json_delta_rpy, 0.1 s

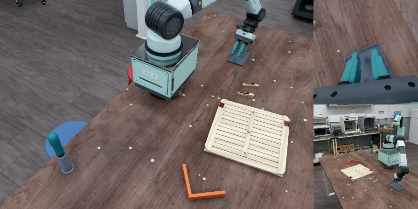R 214 395 47, -7 -58 -81, -97 23 -8, 26. Camera 485 -836 903, -37 57 -73, 84 54 0

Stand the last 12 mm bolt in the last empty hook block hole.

{"arm": {"position": {"x": 0.2, "y": 1.6, "z": 0.4}, "rotation": {"roll": -2.4, "pitch": -0.5, "yaw": 6.7}}}
